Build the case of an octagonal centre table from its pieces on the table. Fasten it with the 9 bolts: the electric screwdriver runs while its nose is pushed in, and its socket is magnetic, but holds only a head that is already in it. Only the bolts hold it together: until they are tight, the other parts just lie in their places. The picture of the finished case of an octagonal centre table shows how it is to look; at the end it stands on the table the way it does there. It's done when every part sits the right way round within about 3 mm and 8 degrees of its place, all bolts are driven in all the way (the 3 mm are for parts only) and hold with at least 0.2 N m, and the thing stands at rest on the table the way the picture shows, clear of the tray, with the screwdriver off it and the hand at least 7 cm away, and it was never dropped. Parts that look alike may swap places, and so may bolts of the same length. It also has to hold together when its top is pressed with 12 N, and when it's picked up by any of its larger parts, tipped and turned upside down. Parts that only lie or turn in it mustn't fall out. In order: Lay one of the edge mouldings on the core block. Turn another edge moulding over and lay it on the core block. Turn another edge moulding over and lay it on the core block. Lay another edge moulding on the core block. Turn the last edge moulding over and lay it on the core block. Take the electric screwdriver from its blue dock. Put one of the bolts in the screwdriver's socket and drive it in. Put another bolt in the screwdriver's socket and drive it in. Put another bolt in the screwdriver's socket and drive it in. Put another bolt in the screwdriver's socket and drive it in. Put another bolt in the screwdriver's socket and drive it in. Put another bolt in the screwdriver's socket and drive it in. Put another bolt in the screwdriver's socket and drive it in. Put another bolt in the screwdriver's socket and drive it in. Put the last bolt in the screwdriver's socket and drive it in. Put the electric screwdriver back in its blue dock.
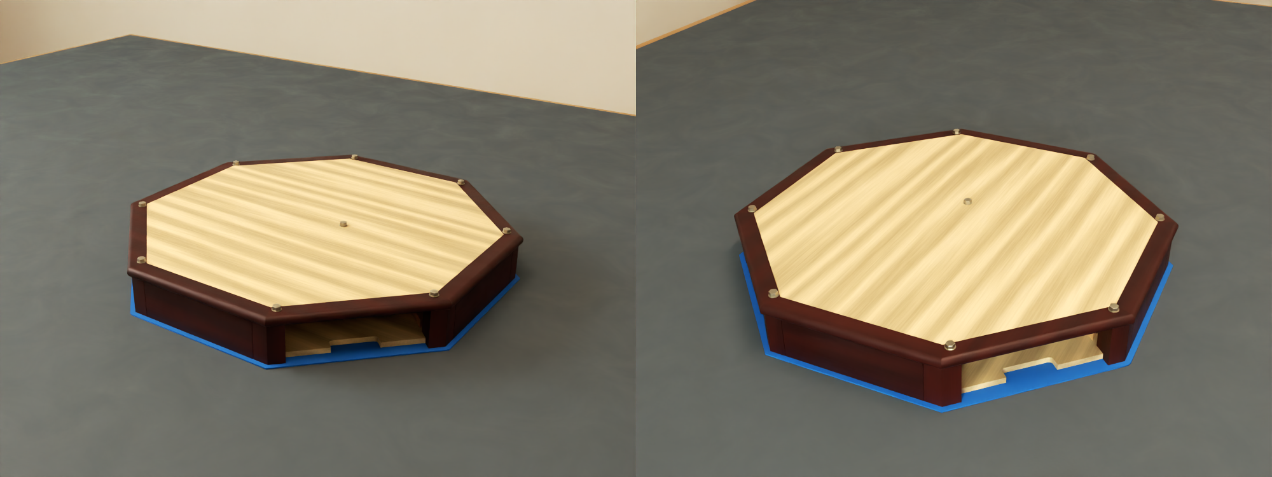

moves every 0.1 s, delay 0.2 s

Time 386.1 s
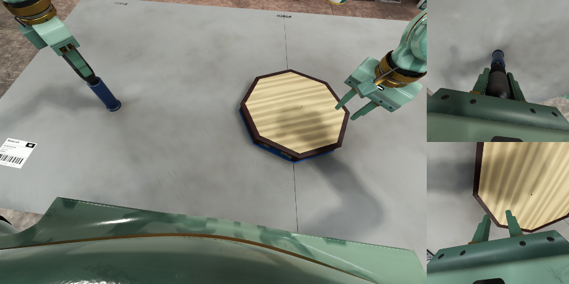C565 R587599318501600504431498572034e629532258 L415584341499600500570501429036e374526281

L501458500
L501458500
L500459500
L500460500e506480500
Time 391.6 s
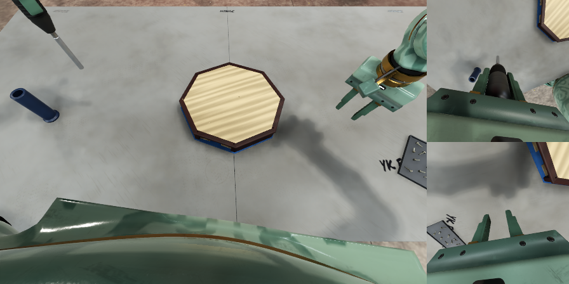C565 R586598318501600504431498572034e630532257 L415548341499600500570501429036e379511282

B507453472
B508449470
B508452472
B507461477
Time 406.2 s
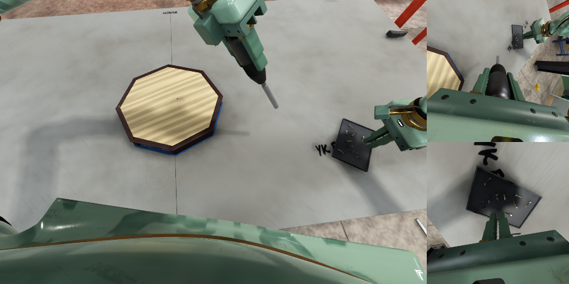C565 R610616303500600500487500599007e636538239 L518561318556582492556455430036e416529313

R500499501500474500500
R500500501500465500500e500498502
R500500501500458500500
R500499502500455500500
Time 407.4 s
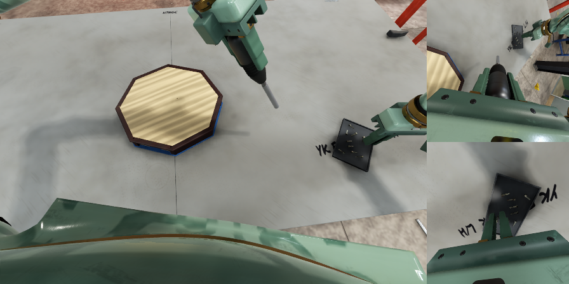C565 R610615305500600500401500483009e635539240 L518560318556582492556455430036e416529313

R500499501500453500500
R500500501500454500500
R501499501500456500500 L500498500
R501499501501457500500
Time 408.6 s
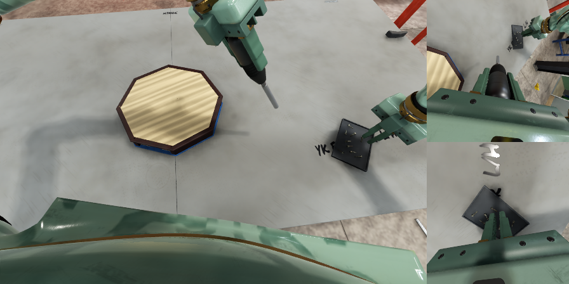C565 R610616307500600500556500417009e635541242 L518561319556582492556455430036e417529313

R500500500500471500500
R500499500500481500500
R500499500500490500500
hold
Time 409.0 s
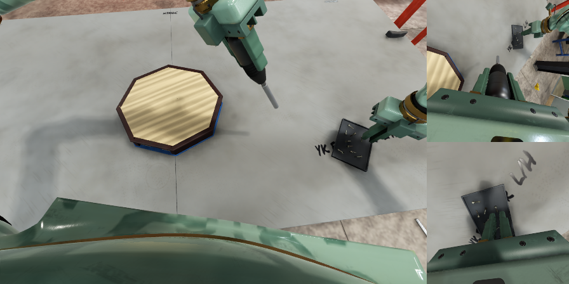C565 R611617307500600500589500455009e635542242 L518561319556582492556455430036e416529313

hold
hold
hold
hold
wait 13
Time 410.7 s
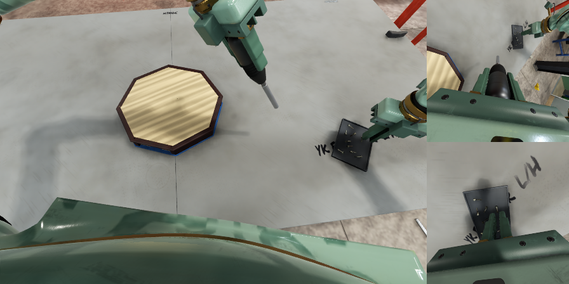C565 R611617308500600500591500460009e635542242 L518561319556582492556455430036e416529313

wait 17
R499503499
R499507500501501500500
R499510500
R500510500
R500508499
R500505500
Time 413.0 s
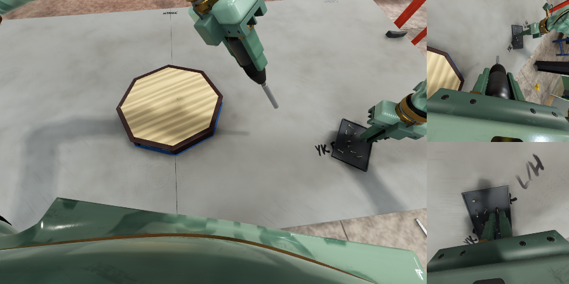C565 R610620308500600500591500459009e634543242 L518561319556582492556455430036e416529313

R500503500
R500503500
hold
hold
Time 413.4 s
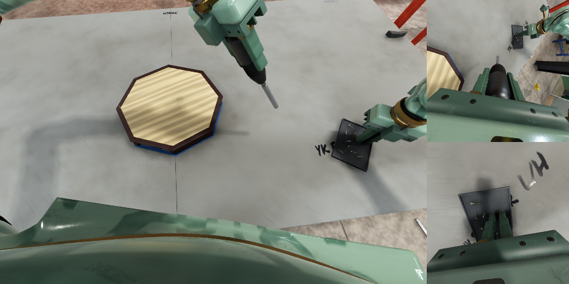C565 R611622308500600500591500459009e634544243 L518561319556582492556455430036e417529313

hold
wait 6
R499500499500500501491
hold
R499500499500500500500
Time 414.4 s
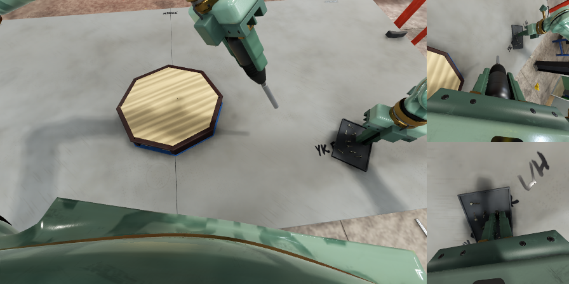C565 R611622308500600500591500459009e634544243 L518561319556582492556455430036e417529313

hold
hold
hold
hold
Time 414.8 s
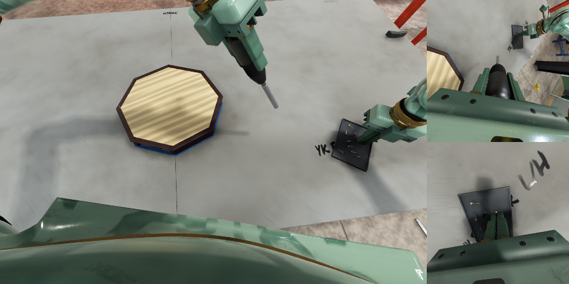C565 R610622308499600500591501459002e634544243 L518561319556582492556455430036e416529313

hold
R500498500
R500491500
R500483500500501500500
R495481500500509502500
R489484501500520504500
R484489501499530506500
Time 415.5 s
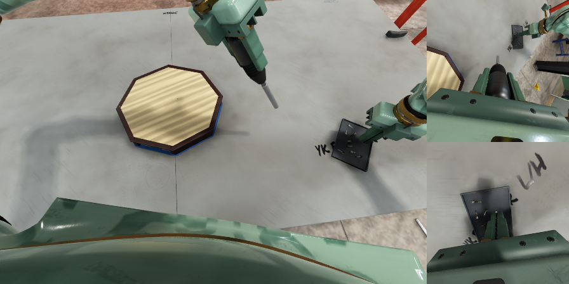C565 R610618308499600500590501457002e635542242 L518561319556582492556455430036e416529313

R480492502499537507500e500495503
R477494502497541508500
R476494503496543509500
R476494503495545509500
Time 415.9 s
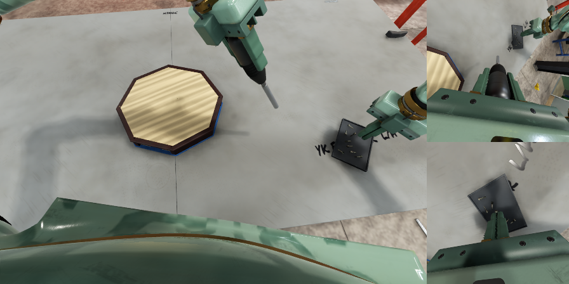C565 R603613309491600502560507421002e634540243 L518561318556582492556455430036e416529313

R476494503493545509500
R476494502492543509500
R478495502492541509500
R478495502490541509500e499496504
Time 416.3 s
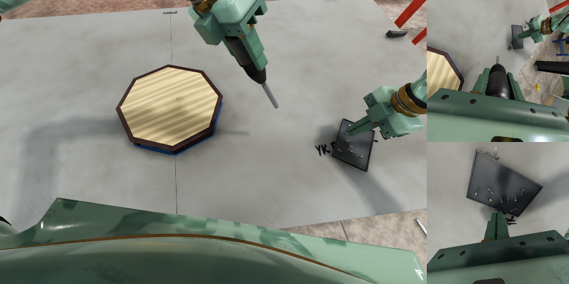C565 R592611310479598503498502400002e634540245 L518561318556582492556455430036e416529313

R477494502488542510500
R477494502487541510500
R478495502487539510500
R478494502486539510500
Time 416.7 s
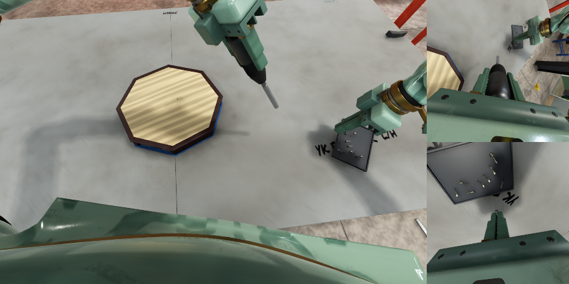C565 R583609311468595504442483421002e633539247 L518561319556582492556455430036e417529313

R477494502484540510500
R477494502482541511500
R477494503481541511500e498496506
R478494503480539511500
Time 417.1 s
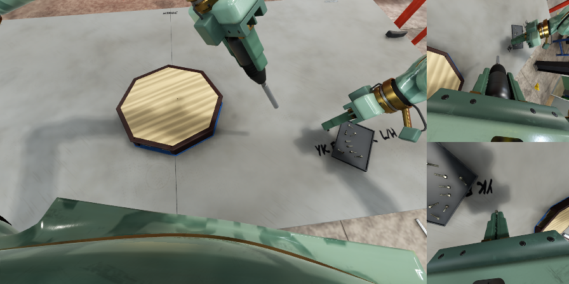C565 R573607312457590505413460472002e633539249 L518561319556582492556455430036e417529313

R478493502480536511500
R478493502479535511500
R477493502477536511500
R477493502475537512500
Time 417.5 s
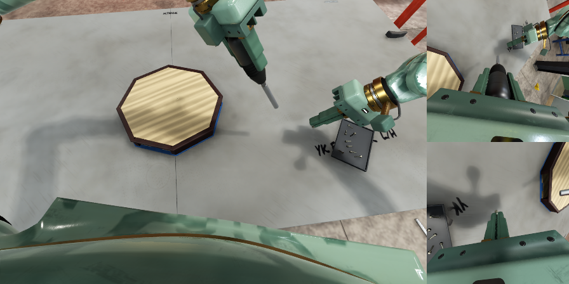C565 R564605314446584506422448535002e632538252 L518561319556582492556455430036e417529313

R477493502474536512500e497496508
R477493502474534512500
R478494503474532512500
R479494502475529511500
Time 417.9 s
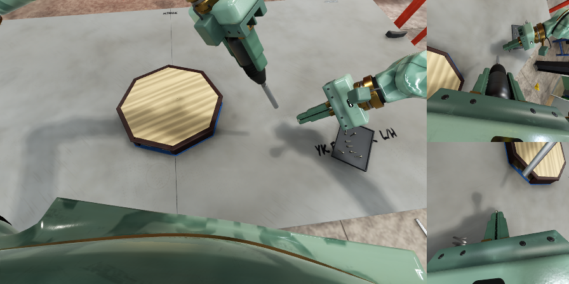C565 R554602315436577507464462585002e630537255 L518561319556582492556455430036e416529313

R480493502475527510500
R483491502481520508500
R488491501490511504500
R493492500496504502500
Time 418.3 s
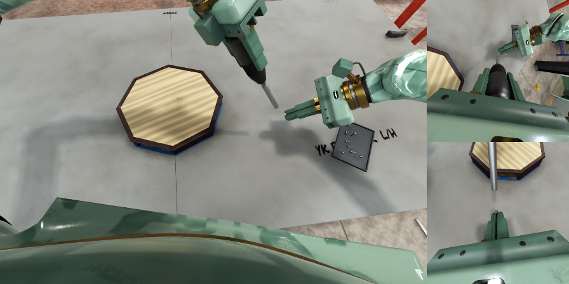C565 R545599316428569508507495600002e628536259 L518561319556582492556455430036e416529313

R495493500
R497495500
hold
hold
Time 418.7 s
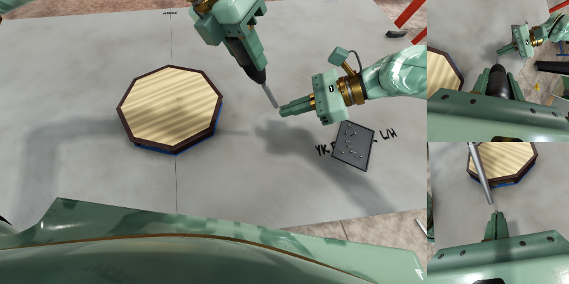C565 R542596316427568509513502599002e628535260 L518561319556582492556455430036e416529313

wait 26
R499499499
R496497498501500500500
R494495497
R494495497e499493503
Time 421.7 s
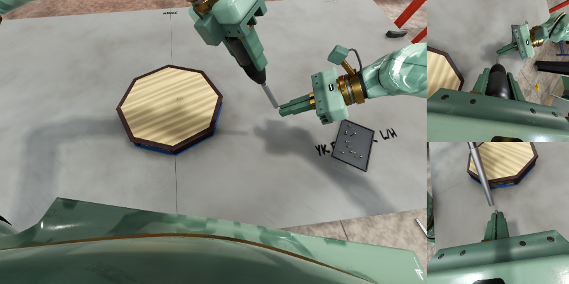C565 R541596316427568509513501599002e628535260 L518561319556582492556455430036e416529313

R496495498
hold
R499498498
R499498499
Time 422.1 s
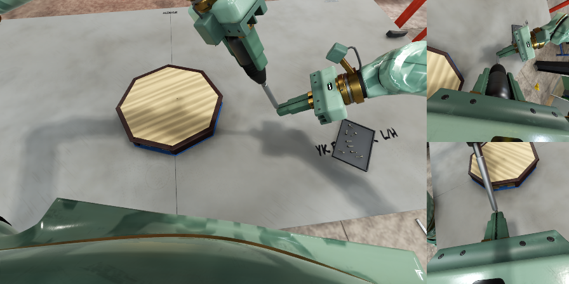C565 R539593315427568509513500599002e628532260 L518561318556582492556455430036e417529313

R499498500
R499498500
R499497499
R500497499
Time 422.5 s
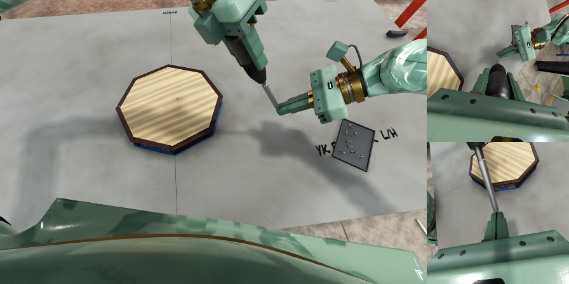C565 R539593315427568509513501599002e628532260 L518561318556582492556455430036e417529313

hold
R501498500
hold
R499498499
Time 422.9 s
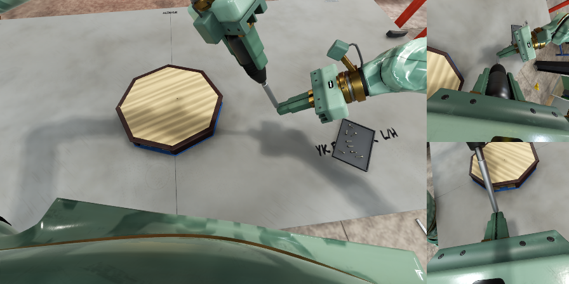C565 R539593315427568509513501599002e628532260 L518560318557582492556455430036e416529313

R498499499
hold
hold
hold
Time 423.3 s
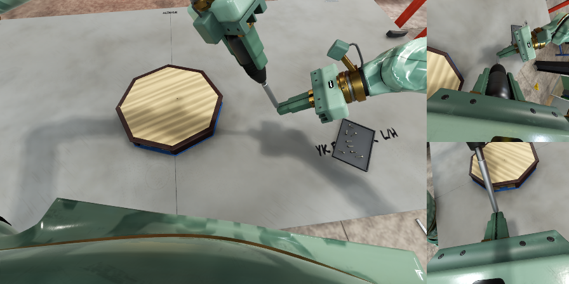C565 R539593315427568509513501599002e628532260 L518560318557582492556455430036e416529313

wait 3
L500500499501501500500
L500500499503503500500
L500500499507509499500
L500500499512517498500
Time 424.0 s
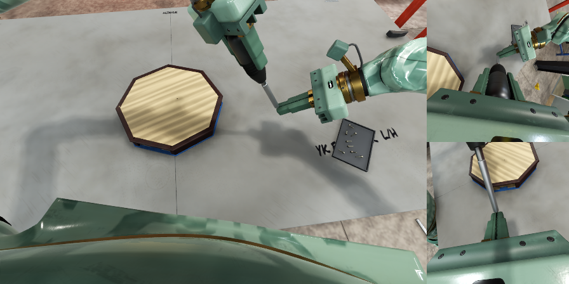C565 R539593315427568509513501599002e628532260 L518560318557582492555456429036e416529313

L500500499516523498500
L500499499518526498500
L500499499519527497500
L500500499519527497500
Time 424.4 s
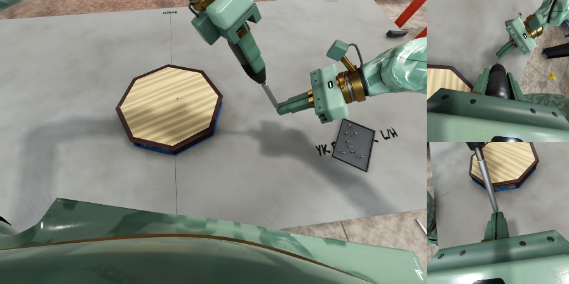C565 R539593315427568509513501599002e628532261 L518560318557582492527473408036e416528313

L500500499519527497500
L500500499520528497500
L500500499520528497500
L500499499519527498500
